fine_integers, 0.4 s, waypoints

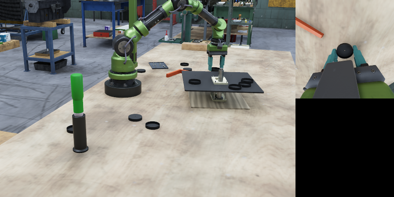R 375 366 60, 0 0 -100, 91 42 0, 51. Camera 563 -1418 504, -28 90 -33, 95 30 1
37547,36613,6002,16882,26462,49,5109

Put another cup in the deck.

45013,25371,11813,21283,23114,-39,4113
